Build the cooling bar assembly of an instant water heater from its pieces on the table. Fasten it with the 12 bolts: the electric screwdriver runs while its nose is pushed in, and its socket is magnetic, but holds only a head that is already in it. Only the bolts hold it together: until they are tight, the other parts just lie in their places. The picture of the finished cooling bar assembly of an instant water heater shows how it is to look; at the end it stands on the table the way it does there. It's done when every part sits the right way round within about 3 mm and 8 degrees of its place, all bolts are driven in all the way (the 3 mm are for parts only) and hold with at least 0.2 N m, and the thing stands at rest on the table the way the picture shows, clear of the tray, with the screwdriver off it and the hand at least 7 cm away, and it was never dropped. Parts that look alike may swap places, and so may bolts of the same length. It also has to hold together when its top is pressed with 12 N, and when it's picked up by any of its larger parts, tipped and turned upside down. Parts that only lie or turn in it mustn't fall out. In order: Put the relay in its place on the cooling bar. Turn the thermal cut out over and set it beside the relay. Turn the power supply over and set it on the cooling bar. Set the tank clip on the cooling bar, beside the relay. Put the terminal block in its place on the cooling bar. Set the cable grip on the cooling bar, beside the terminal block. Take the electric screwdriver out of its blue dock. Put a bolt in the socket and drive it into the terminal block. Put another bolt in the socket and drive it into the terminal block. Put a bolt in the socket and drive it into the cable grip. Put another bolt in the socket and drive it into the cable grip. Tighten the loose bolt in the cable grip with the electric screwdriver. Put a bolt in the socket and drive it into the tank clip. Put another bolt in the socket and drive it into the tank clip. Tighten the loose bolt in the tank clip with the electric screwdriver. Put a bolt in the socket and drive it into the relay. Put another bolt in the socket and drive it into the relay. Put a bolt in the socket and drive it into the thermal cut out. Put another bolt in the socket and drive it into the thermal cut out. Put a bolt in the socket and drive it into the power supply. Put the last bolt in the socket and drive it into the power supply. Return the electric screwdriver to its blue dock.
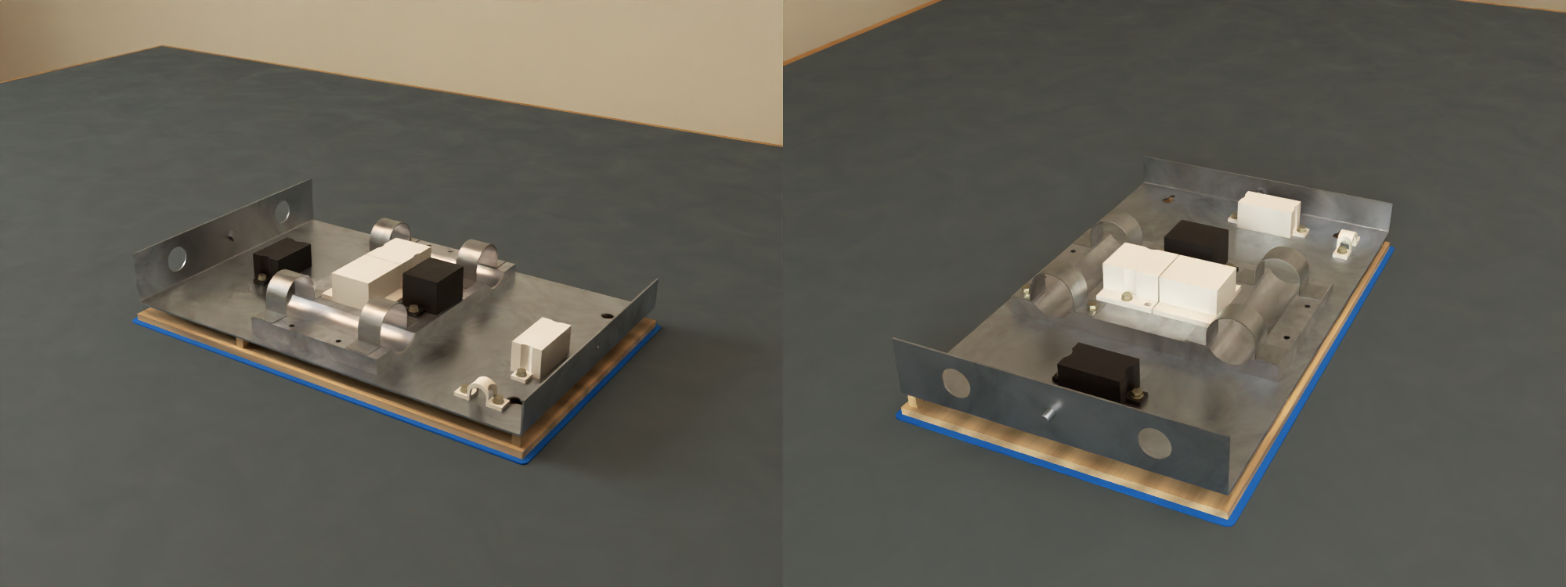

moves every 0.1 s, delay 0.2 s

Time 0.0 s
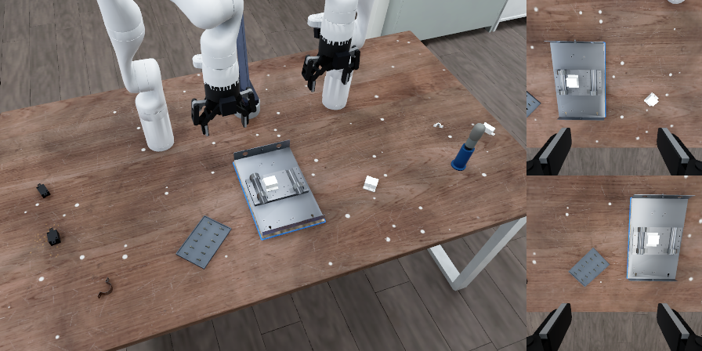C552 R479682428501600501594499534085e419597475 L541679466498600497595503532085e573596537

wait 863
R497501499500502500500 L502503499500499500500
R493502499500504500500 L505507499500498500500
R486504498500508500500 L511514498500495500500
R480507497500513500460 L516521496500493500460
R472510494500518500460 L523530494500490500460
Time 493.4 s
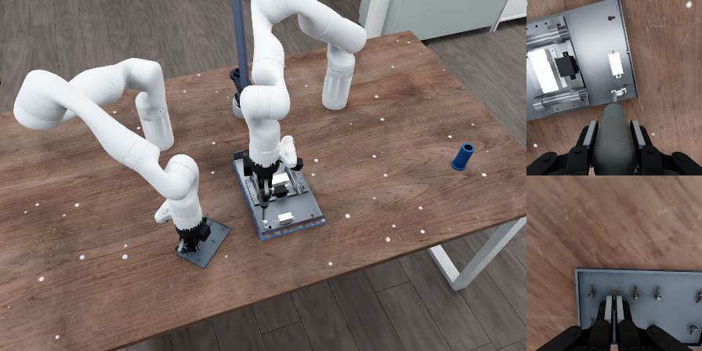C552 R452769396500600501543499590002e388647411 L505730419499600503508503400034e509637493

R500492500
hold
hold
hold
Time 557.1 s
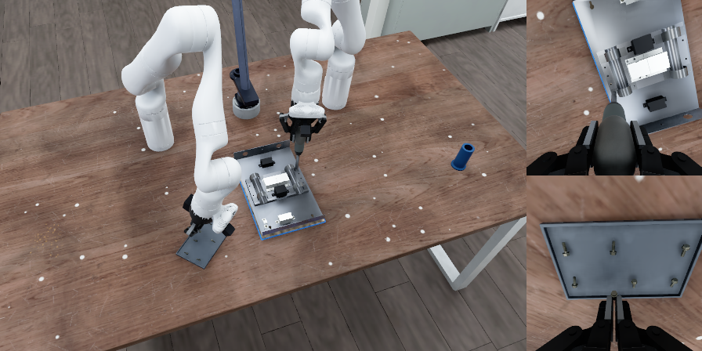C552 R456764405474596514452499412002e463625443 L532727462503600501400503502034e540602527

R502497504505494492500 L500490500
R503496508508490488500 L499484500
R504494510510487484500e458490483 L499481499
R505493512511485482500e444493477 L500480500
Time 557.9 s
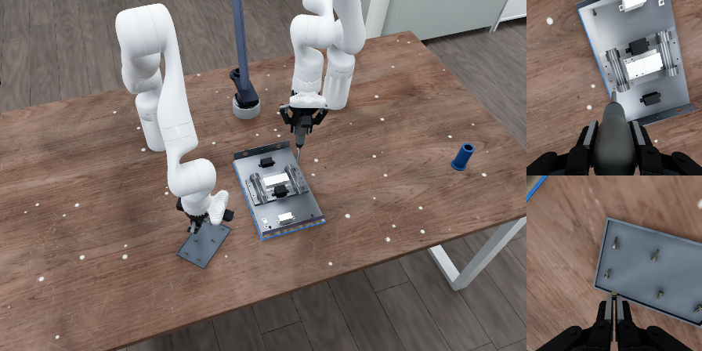C552 R461760412500596529486529405002e432621431 L531717462503600501400503501034e543600532

R506494514509484475500e427524474 L473486488
R506494514508484474500e425533474 L464488483
R506495514507484473500e422543475 L457490478
R506494513505485472500e425549480 L453493476
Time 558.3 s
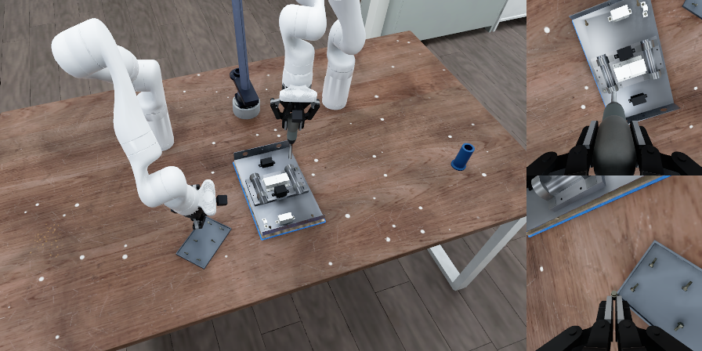C552 R463757418520589541516538409002e410626423 L523710458503600501400503501034e540601531

R506494513504486471500 L453495476
R506495513503487471500 L452497476
R507495515503488471500 L450498475
R506495514502490473500 L450500475
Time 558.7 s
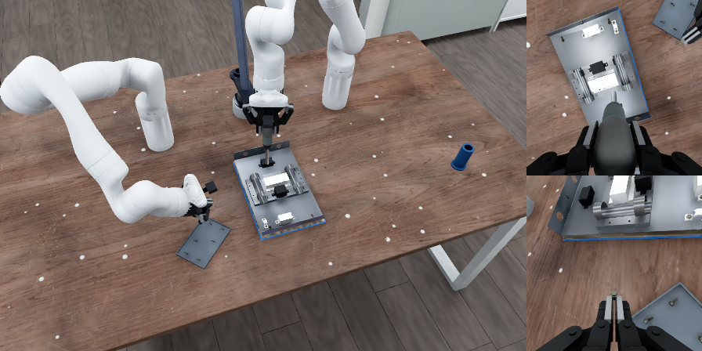C552 R466753424542574553550530419002e381644416 L504707449504600502400504502034e527608523

R505496511501492477500 L452502476e470532473
R504497507500494483500 L457503478
R503498505500496489500 L464502481
L473500486
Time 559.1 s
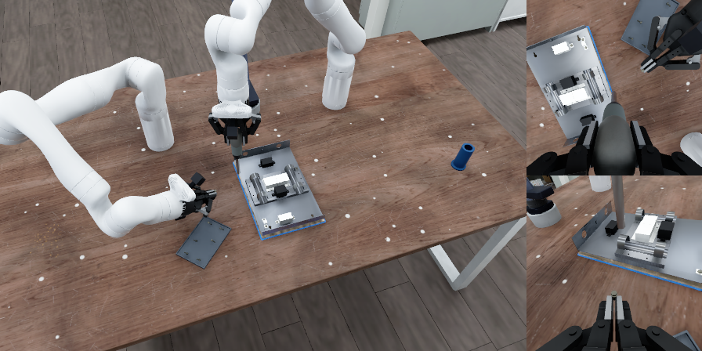C552 R468750430557554562570508429002e364664413 L483707439504600502400504502034e514620512

R501500502501500498500 L481500491
L490500495
hold
R500500500
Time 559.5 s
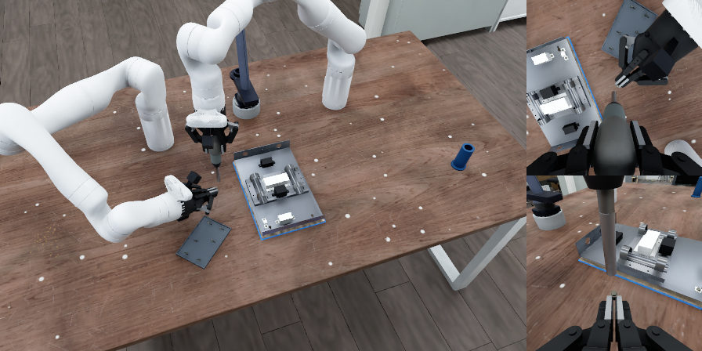C552 R468749432560547564572501431002e361670413 L471708433504600502400504502034e508630503

hold
hold
hold
L500499500
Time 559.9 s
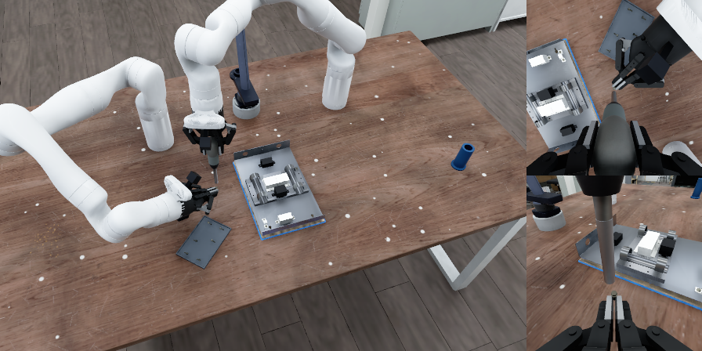C552 R468749432561547564572501431002e361670413 L470708432503600501400503502034e508631503

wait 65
L500500500
L500503498
L499506496
L500508496
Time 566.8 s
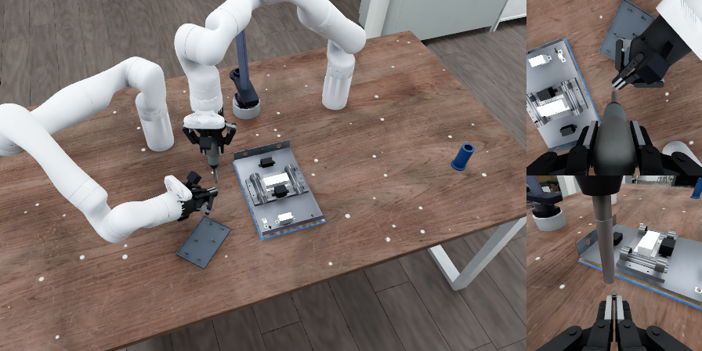C552 R468749432561547564572501431002e361670413 L470708432503600501400503502034e508631503

R500499500 L500506498
L500504499
L500503500
L501502500
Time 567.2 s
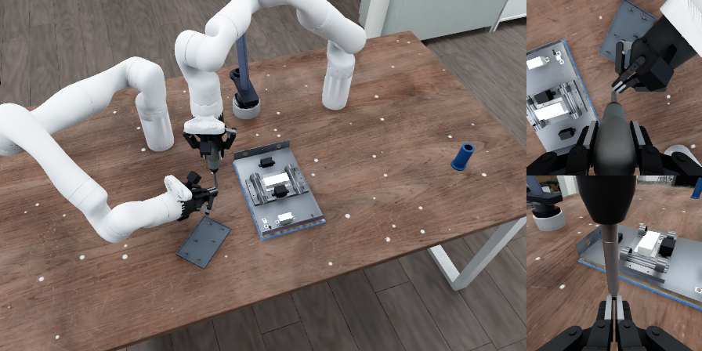C552 R468749432561547564572501431002e361670413 L470711431503600501400503501034e507632502

L502501500
L501499501
L500499501
L498499501
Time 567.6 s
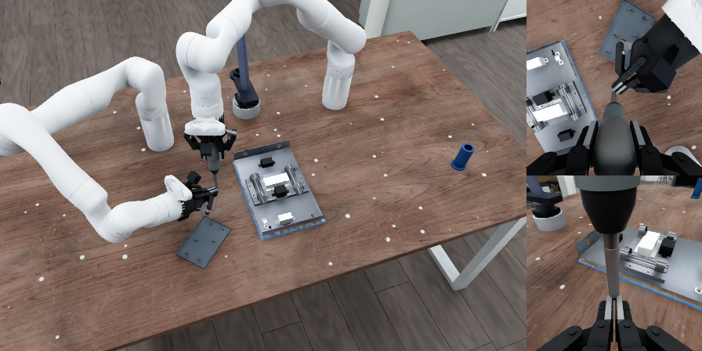C552 R468749432561547564572501431002e361670413 L470712431503600501400503502034e507632502

L498499500
L499499499
L500499498501499501500
L501499499501494501500
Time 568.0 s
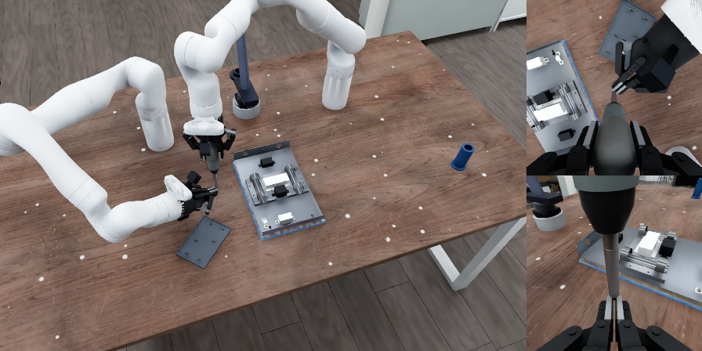C552 R468748432560547564572501431002e361670413 L470712431504600501400504502034e507632502

L501499501500488501500
R500500500 L500499501499481500500
L499499500500476500500
L499500500501474500500
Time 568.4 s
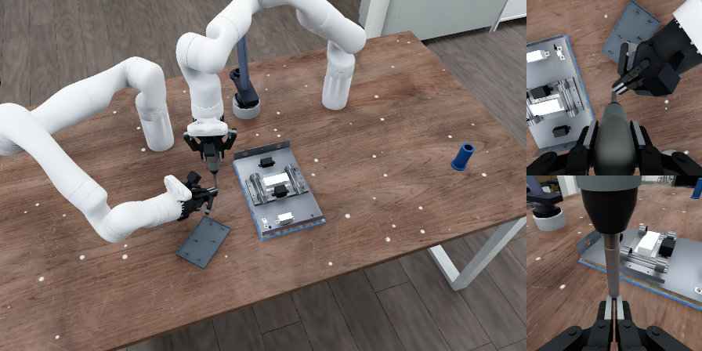C552 R468749432561547564572501431002e361670413 L471712431502600502401502489034e507632502

L500499500500473500500
L500499500500473500500e493504504
L500500500500474500500
L500500500500474500500
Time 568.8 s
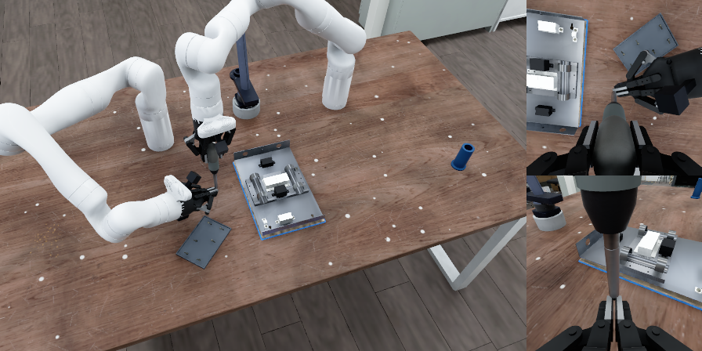C552 R468749432560547564572501431002e361670413 L471712432502600502412503452034e505633503

L499499500500474500500
L500500500500474500500
L500500499500473500500
L500500500500473500500
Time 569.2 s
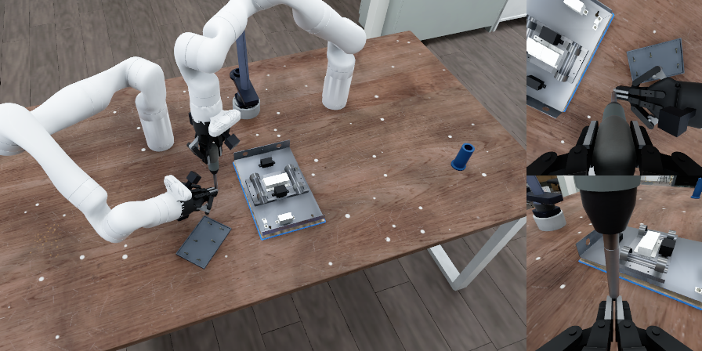C552 R468749432561547564572501431001e361670413 L471712433500600503441503420034e503635504

L500500500500474500500
L500500500500474500500
L500500500500474500500
L500501500500474500500
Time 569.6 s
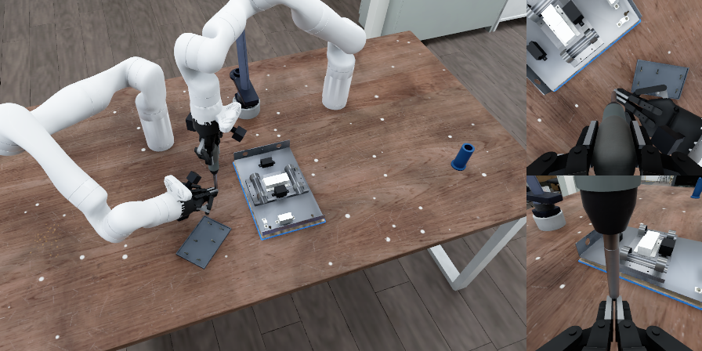C552 R468749432560547564572501431002e361670413 L471712434499600503471502404034e502636504

L500501500500476500500
L500501499500485500500
hold
hold
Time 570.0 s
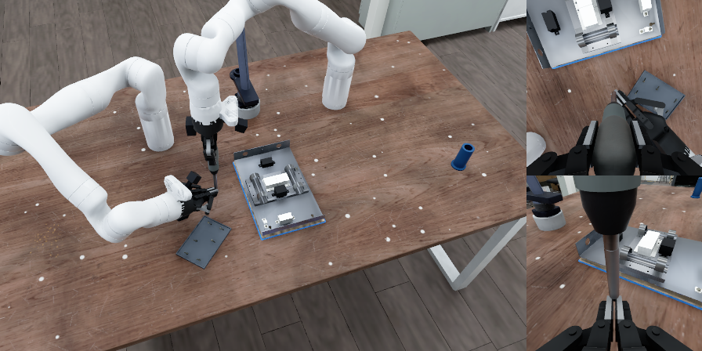C552 R468749432560547564572501431002e361670413 L470712435498600502507502400034e500637505

hold
L500500500
hold
hold
hold
L500500500500500500500
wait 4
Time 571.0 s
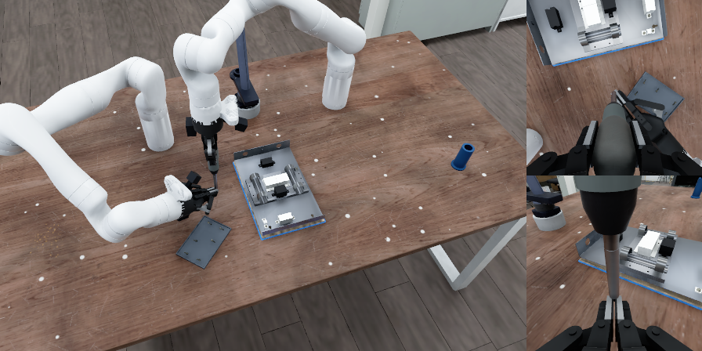C552 R468749432560547564572501431001e361670413 L470712435498600502509503400034e500637504

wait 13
R500500500500500500514
R500500500500500500504
hold
hold
R500500499
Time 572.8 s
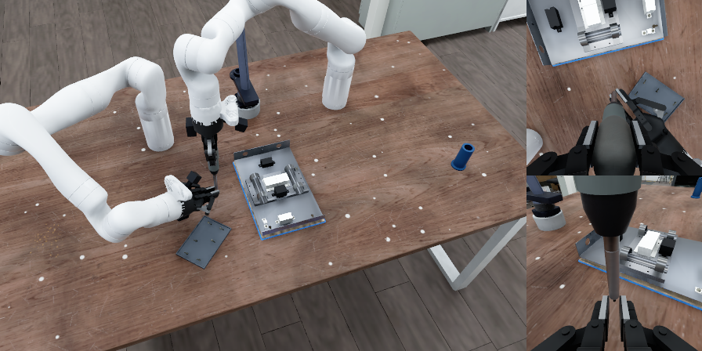C552 R468749432560547564572501431021e361670413 L470712435498600503509503400034e500637504

R499499498 L500497500
R498498497 L500495500
R496497496 L501493500
R495496494500500501500 L504492502
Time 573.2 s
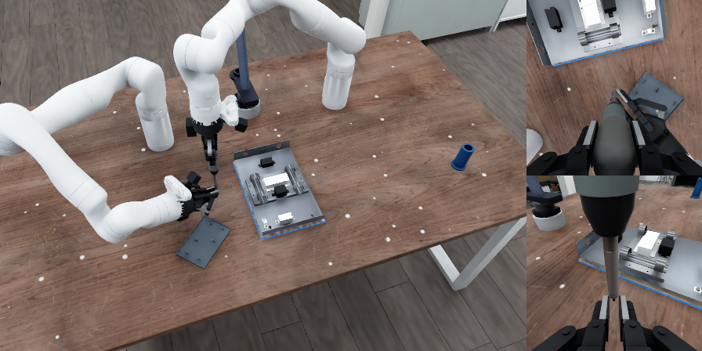C552 R468748431560547564572501431010e361670413 L470712435498600502508503400034e500637504

R493495491500500503500 L510491505e501492509
R493495488500502507500 L517492510
R492497488500504512500 L526495515
R493501487499506517503 L535499520
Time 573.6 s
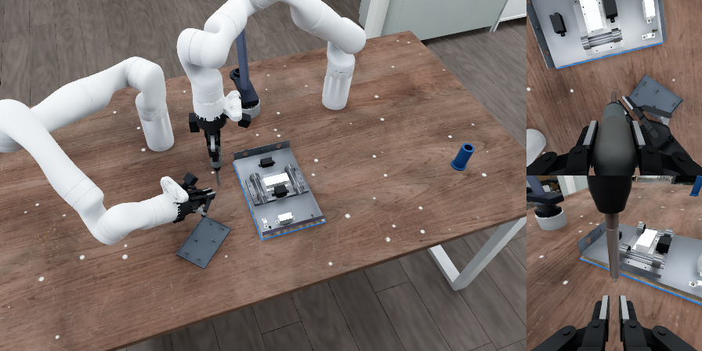C552 R465746427559550563571505430010e362666414 L474709437498600502508502400034e501633508

R493504486499508522500 L541501524
R493506485498510526500 L544503526
R494508485497512529496 L547507527
R494509484496513530500e562448511 L549509527e519477525
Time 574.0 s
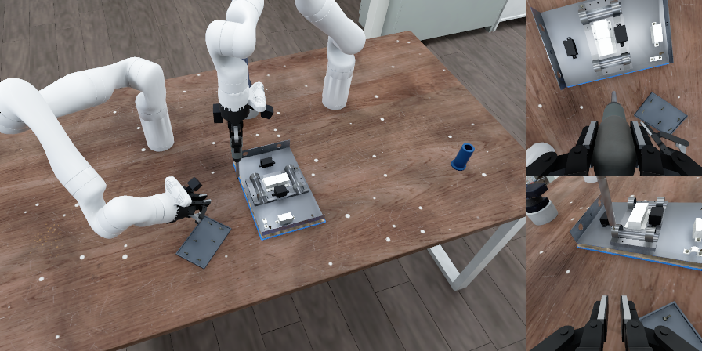C552 R463748422550564558561521424013e369655415 L488709445497600502508502400034e506624517

R494509485495514529500e574448515 L547511525
R494508484494515528505e577454520 L541511523
R494508486493516526500e574464522 L534511519
R495508486491515525500e572473523 L527509516
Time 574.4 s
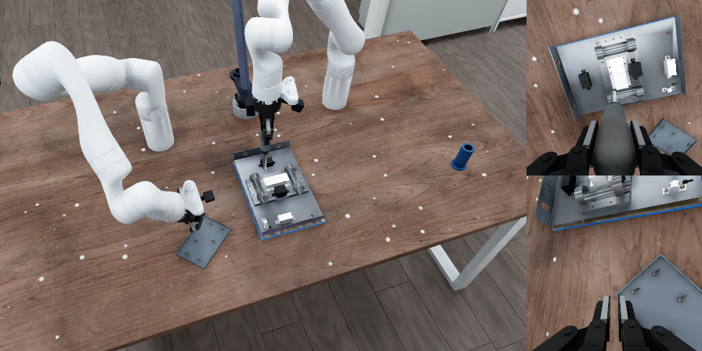C552 R461753415529584547532538413007e393635419 L508714455497600502508502400034e514614528

R494508487490515524500e570480524 L520506511
R495508488490516523500e570487525 L513504507
R495508487489516523500e570494525 L506502504
R496508487488515522500e570501526
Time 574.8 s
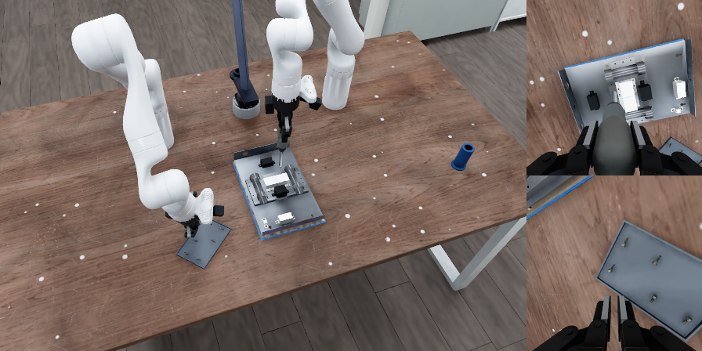C552 R458758408506594532497533405007e423623427 L519718461498600502508502400034e520609532

R496508488488514520500e566506525
R496508490489513518500
R496507493491510514500
R497506496493507510500
